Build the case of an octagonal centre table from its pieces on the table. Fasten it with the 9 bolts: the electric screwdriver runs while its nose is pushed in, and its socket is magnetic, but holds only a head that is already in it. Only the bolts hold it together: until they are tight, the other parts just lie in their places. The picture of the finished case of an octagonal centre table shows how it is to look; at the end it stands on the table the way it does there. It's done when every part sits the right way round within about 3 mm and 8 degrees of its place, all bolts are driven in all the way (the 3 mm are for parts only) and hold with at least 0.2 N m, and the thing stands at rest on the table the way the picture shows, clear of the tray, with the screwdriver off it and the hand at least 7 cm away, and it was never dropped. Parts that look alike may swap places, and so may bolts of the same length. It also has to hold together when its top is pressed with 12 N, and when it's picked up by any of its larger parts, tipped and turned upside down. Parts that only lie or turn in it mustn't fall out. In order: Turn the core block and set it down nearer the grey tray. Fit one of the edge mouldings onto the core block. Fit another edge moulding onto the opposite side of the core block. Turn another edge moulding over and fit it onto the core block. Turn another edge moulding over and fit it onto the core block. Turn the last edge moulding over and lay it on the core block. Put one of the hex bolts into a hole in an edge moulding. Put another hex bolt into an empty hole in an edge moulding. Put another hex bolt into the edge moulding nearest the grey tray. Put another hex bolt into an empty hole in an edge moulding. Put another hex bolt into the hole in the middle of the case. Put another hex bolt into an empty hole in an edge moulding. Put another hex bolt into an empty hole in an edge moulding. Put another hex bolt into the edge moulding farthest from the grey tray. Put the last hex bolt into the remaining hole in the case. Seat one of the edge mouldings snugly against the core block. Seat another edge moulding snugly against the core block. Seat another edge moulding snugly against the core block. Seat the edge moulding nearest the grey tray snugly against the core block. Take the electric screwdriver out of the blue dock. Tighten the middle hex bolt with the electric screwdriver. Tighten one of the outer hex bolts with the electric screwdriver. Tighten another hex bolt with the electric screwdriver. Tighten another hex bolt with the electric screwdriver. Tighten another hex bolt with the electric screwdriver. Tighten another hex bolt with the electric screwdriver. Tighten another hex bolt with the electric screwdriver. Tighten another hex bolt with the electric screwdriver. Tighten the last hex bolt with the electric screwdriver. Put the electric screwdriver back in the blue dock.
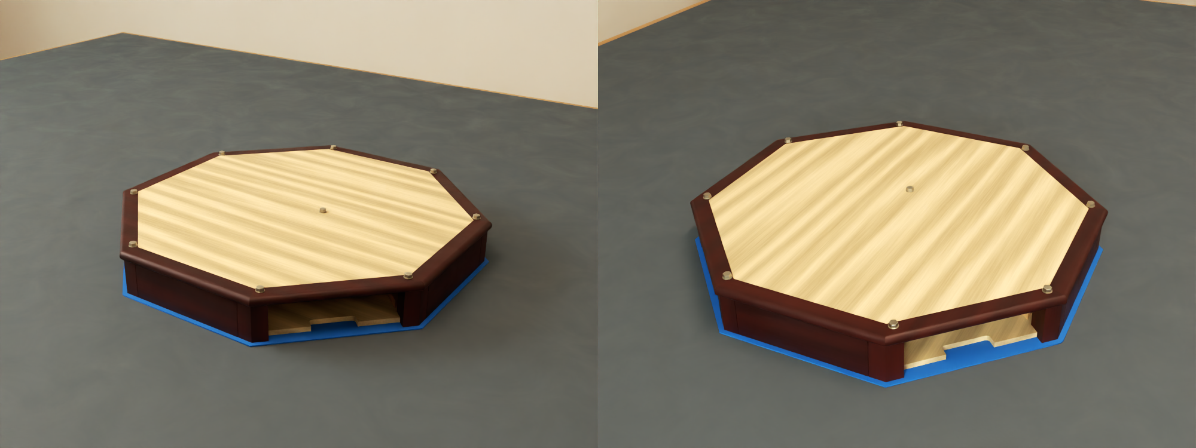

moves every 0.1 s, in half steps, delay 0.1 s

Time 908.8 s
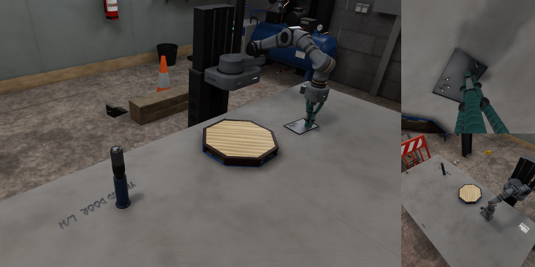C531 R636676565500600500594501533005e612587617

R502484498500474500500
R504488496500444500500
R504496494500422500500
R506500494500414500500
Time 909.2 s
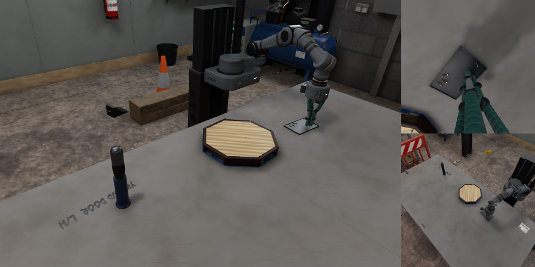C531 R637674565500600500585501553005e612585617

R504502494500426500500
R504506498500452500500
R502510498500476500500
R502510498500490500500
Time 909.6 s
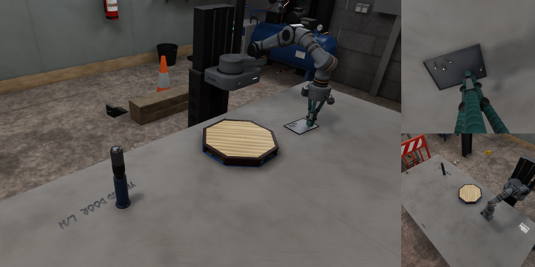C531 R638674564500600500546500589005e613584615

R502508498
hold
R500502500500500500514
R500502500
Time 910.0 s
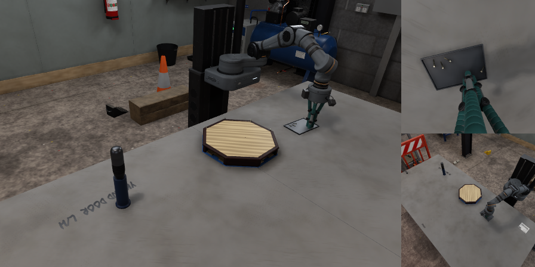C531 R638676563499600500542500591005e614584614

hold
R502504498500500500497
hold
hold
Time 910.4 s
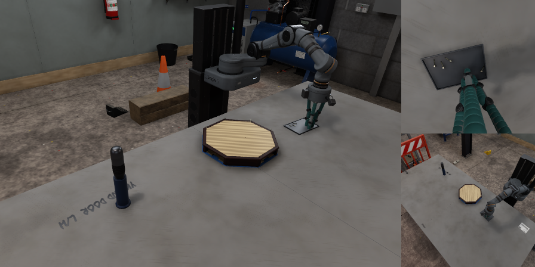C531 R638676563500600500542500591017e614584614

R500504496
R502502496
hold
R502502496
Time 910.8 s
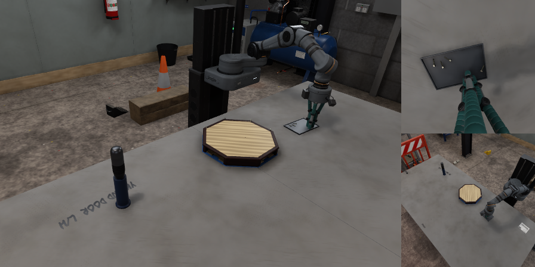C531 R638676563500600500542500591007e614585614

R502502496
hold
R504502496
hold
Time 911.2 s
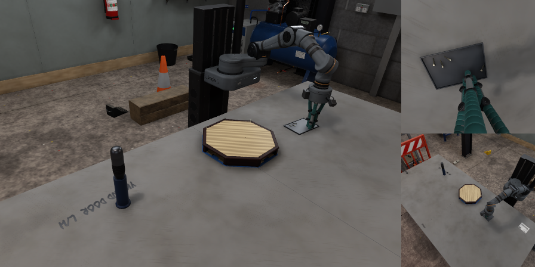C531 R638676563499600500542500591008e614585613

hold
R502496498
R502502498
hold
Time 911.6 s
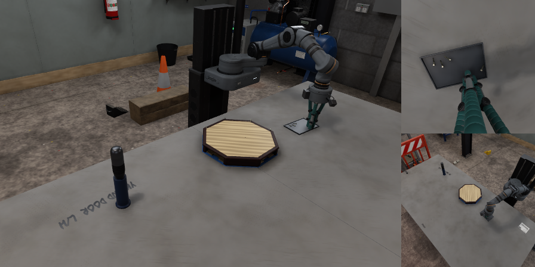C531 R638676563499600501542500591008e614585613

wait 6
R502500496
hold
R502498498
R502496498
